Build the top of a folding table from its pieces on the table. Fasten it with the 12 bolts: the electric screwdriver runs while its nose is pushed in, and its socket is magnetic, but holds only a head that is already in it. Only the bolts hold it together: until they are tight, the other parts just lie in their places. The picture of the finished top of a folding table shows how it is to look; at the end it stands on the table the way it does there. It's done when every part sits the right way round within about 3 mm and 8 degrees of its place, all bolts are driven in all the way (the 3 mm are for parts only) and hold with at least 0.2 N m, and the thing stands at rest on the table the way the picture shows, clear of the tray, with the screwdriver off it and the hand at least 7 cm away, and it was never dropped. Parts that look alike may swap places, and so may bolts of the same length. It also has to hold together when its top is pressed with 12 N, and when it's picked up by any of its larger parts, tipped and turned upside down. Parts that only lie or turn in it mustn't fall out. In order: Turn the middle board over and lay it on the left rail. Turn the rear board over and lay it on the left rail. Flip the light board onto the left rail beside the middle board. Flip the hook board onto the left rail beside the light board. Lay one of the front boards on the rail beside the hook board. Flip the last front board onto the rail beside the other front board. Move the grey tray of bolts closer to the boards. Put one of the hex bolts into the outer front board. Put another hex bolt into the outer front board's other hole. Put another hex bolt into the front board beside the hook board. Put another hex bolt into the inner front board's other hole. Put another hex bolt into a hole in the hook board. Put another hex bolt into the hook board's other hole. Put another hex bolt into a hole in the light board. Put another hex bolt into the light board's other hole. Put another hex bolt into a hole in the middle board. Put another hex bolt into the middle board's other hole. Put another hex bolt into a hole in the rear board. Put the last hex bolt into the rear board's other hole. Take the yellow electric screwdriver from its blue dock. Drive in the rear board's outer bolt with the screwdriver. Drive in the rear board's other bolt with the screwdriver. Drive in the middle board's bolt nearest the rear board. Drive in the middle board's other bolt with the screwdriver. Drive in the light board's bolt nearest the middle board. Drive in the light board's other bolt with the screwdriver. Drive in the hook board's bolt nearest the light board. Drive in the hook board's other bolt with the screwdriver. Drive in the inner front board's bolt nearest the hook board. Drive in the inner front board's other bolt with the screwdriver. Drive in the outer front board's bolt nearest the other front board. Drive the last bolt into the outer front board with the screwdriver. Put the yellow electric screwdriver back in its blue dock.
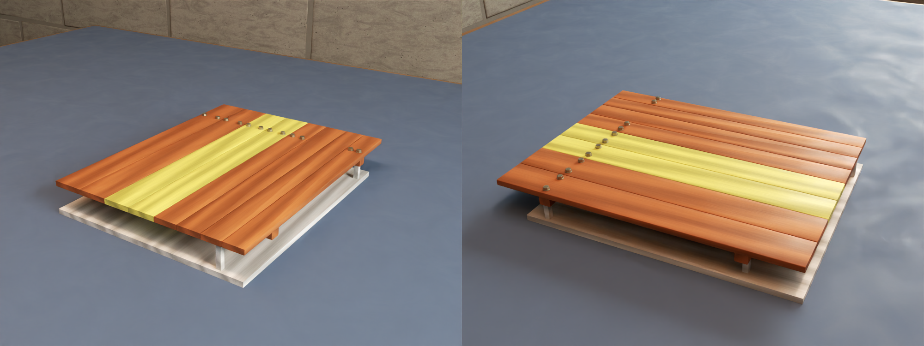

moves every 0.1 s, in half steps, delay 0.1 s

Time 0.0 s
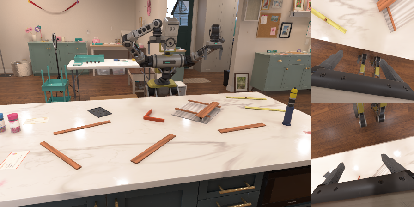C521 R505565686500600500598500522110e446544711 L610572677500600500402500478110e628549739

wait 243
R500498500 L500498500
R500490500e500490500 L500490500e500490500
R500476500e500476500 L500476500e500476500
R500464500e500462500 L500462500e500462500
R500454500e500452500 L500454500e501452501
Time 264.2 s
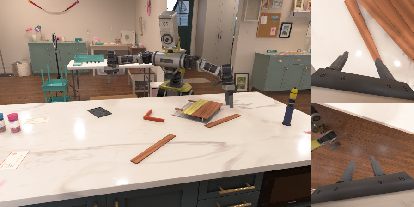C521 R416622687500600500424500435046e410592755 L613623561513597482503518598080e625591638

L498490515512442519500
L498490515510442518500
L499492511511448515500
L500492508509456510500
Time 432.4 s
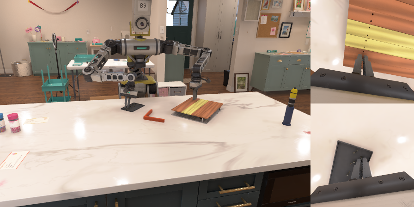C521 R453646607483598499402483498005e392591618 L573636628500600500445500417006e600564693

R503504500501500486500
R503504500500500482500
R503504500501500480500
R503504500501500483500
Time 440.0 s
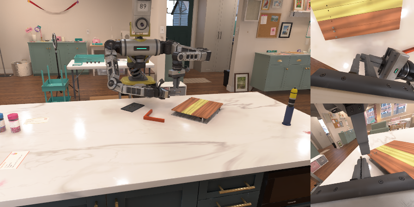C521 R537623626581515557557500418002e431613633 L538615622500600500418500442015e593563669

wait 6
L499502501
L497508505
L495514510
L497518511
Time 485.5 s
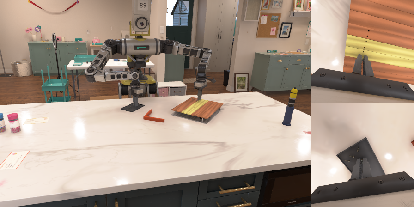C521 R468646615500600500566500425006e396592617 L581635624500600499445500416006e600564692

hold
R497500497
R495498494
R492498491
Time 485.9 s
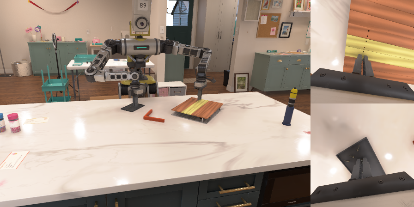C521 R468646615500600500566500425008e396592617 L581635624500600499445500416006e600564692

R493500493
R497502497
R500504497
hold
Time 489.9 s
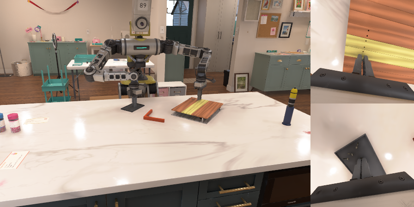C521 R467646614500600499566500425002e394591617 L580635624500600499445499416006e600564692

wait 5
L501504501
L501502501
hold
L501502499
L501504499
L501506499
hold
hold
hold
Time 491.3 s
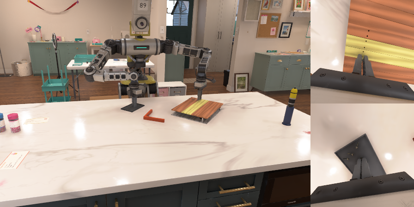C521 R467646614500600499566499425002e394591617 L581635624500600500445499416006e600564692

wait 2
L501504499
L501500499
L503496500500500500500
L503488503
L504486504
L505488503
hold
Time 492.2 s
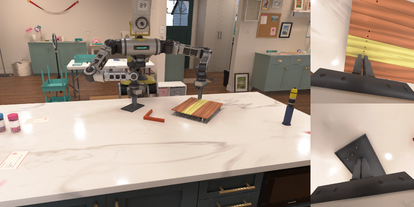C521 R467646614500600499566500425002e394591617 L581633624500600499445500416006e600563693

hold
L500500500
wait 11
L499502499
L496504498
L495506497
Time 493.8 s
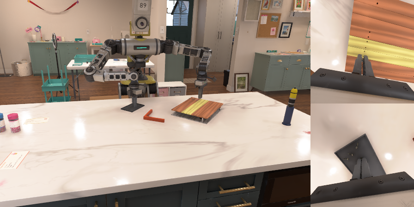C521 R467646614500600499566500425002e394591617 L582632624500600499445499416006e600563693

L495506497
L499506499
L500504500
L500504500
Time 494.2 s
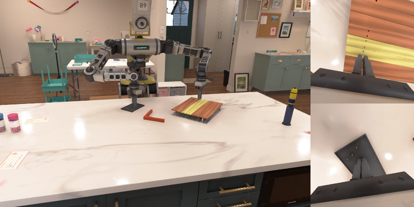C521 R467646614500600499566500425002e394591617 L581633624500600500445500416006e600564692

L499504499
L500506500
L500506500
L500506500
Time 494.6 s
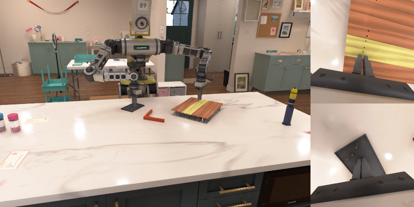C521 R467646614500600499566500425002e394591617 L581634624500600500445500416006e600564692

L500506500
L500508500
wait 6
L500506500
L499502499
hold
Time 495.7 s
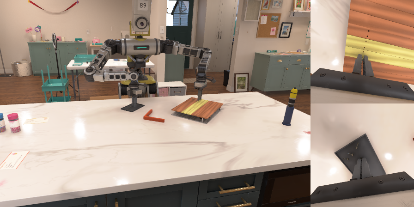C521 R467646614500600499566500425002e394591617 L581635624500600500445500416006e600564692

L499502501
L499504501
L499506501
hold
hold
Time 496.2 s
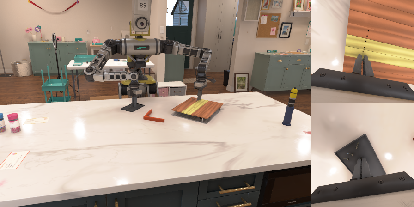C521 R467646614500600499566500425002e394591617 L580635624500600499445499416006e600564692

hold
hold
hold
hold
L499502501
hold
L499502501
L499504501
L499506501
L499508501
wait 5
L499504501
L499502501
L501502501
L503504500
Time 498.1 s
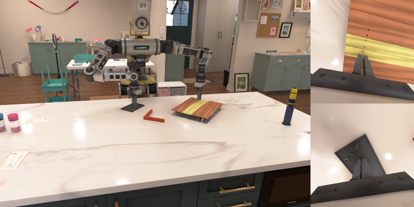C521 R467646614500600500566500425002e394591617 L580635624500600499445499416006e600564692

L503506500
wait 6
L503504500
L503502500
L503500500
hold
hold
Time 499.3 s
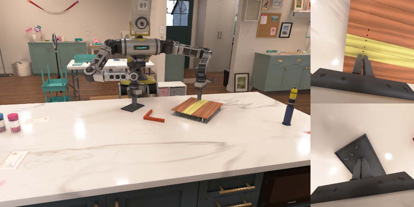C521 R467646614500600499566500425002e394591617 L580635624499600500445499416006e600564692

hold
hold
hold
L499502499
L499504499
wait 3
L499502501
L501502501
L501502499
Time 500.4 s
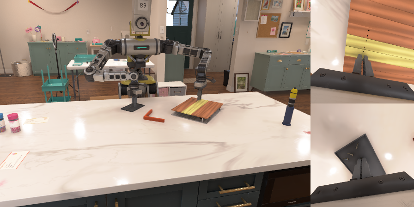C521 R467646614500600499566500425002e394591617 L580635624500600500445500416006e600564692

hold
L500504497
L499502499
L496502498
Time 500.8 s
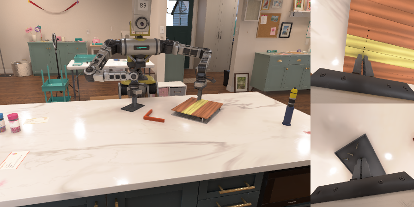C521 R467646614500600499566499425002e394591617 L580635624500600500445500416006e600564692

hold
L497502503
L498502504
L501502504
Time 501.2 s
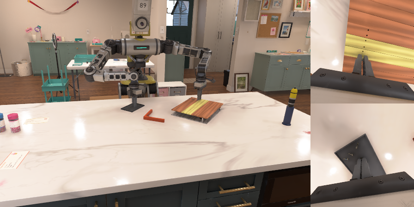C521 R467646614500600499566500425002e394591617 L580635624500600499445499416006e600564692

L504502504
L505504503
L504502499
L506502497
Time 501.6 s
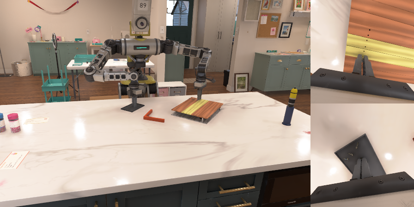C521 R467646614500600499566499425002e394591617 L580635624500600499445499416006e600564693

L504502496
L502502496
L500502494
L499502493
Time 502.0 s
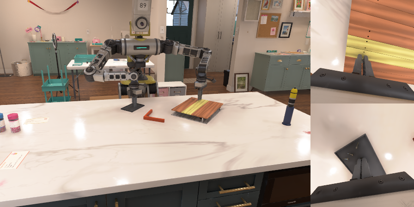C521 R467646614500600499566500425002e394591617 L581635624500600500445500416006e600564692

hold
L497500500
L499500501
L500502500
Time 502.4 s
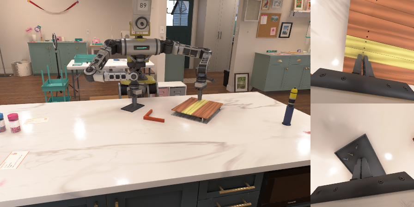C521 R467646614500600499566500425002e394591617 L581635623500600500445500416006e600565691

L500504500
hold
L500502500
L500502500
